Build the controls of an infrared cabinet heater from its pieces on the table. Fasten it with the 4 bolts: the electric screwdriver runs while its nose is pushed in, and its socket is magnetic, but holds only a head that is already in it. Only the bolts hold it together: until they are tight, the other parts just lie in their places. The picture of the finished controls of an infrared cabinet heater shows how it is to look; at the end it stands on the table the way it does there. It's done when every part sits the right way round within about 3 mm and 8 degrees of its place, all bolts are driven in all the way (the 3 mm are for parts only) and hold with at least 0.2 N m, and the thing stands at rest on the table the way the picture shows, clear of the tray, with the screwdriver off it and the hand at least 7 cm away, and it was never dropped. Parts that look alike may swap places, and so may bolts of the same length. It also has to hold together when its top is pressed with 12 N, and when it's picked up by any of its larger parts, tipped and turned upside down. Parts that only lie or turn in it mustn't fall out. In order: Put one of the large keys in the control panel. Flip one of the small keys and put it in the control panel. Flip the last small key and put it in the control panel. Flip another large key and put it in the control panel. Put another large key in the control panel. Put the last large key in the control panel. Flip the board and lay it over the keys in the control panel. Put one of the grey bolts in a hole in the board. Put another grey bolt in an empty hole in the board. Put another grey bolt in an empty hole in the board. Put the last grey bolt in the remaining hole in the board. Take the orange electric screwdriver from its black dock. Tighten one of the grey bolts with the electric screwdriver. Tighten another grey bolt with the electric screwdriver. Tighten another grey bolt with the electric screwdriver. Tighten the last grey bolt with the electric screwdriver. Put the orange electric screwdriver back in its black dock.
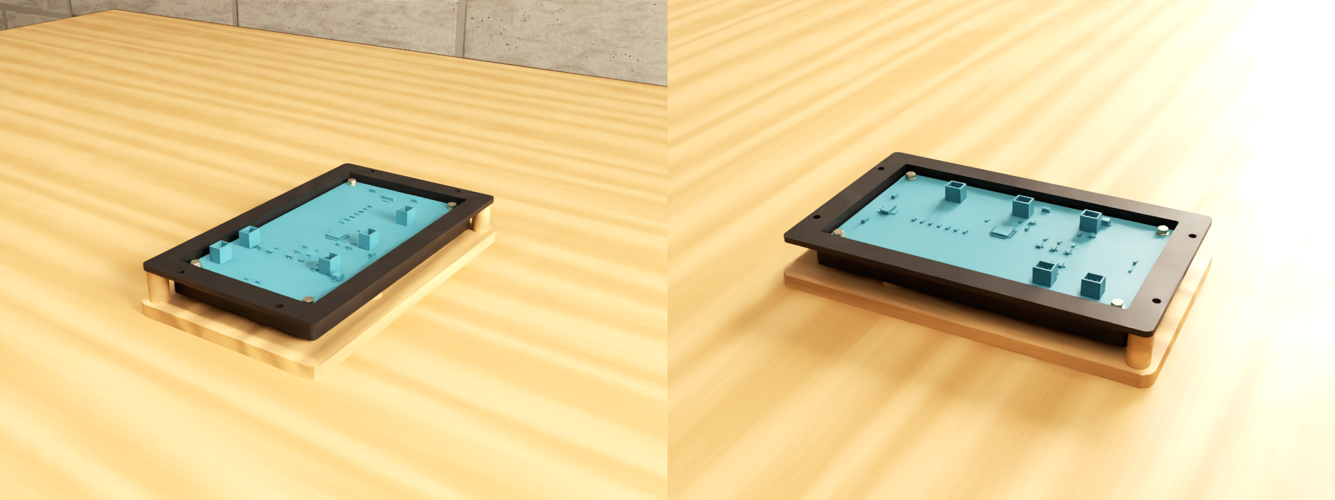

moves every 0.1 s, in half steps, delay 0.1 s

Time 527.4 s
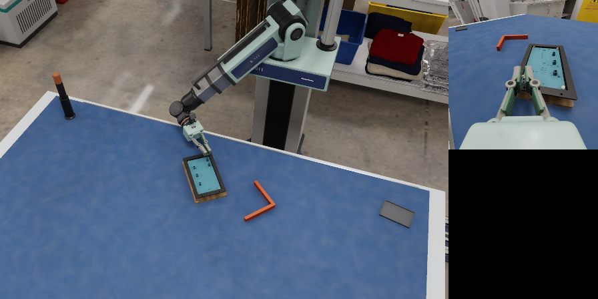C549 R493831539550514415414501450006e484808595

R502516498
R500514500
R500510500
R500508500
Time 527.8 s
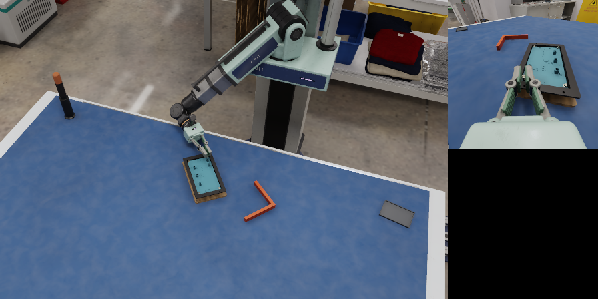C549 R493833539550512414414501450006e484811595

R500508500
R500508500
R500506500
R500508500500500500500
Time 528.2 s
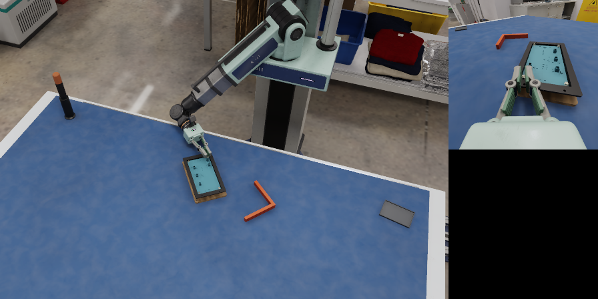C549 R493834539550512414414501450006e484812595

hold
hold
R500510500
hold
